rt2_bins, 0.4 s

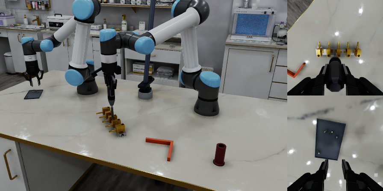R 264 -690 98, 7 8 -99, -66 75 1, 35. L 441 -20 210, -1 0 -100, -67 -74 0, 34. Camera 1453 545 674, -86 -33 -39, -36 93 1

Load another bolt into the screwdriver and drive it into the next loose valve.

0 101 110 111 116 138 109 159 128 128 119 128 128 128 255
